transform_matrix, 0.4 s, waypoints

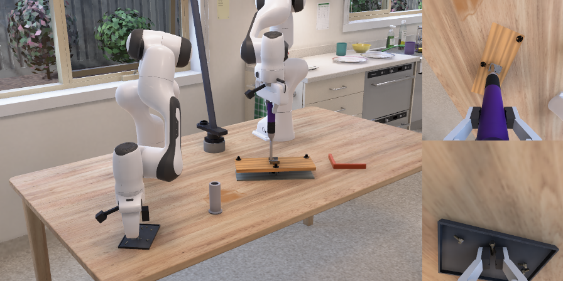R 499 -680 15, 0 0 -100, -89 46 0, 7. L 400 -17 279, -1 0 -100, -97 26 0, 30. Camera 1762 -1279 768, -77 55 -31, 59 81 -2
right matrix: -0.464 -0.886 0.003 0.499 -0.886 0.464 0.001 -0.680 -0.002 -0.002 -1.000 0.015; gripper: 0.007
left matrix: -0.256 -0.967 -0.006 0.400 -0.967 0.256 -0.004 -0.017 0.005 0.005 -1.000 0.279; gripper: 0.030

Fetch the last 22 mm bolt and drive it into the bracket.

right matrix: -0.464 -0.886 0.003 0.499 -0.886 0.464 0.001 -0.680 -0.002 -0.002 -1.000 0.016; gripper: 0.000
left matrix: -0.256 -0.967 -0.005 0.401 -0.967 0.256 -0.004 -0.017 0.005 0.004 -1.000 0.275; gripper: 0.000
